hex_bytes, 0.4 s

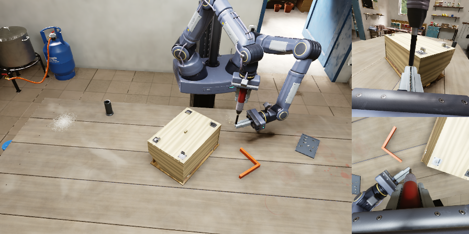R 299 708 906, 1 100 1, -97 0 25, 32. L 311 876 910, -95 17 -26, -26 -1 96, 2. Base. Camera 1033, 1 67 74, 100 -1 0

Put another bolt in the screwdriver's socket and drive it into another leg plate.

800800800800800800CDC806800800800800800FF8800800800
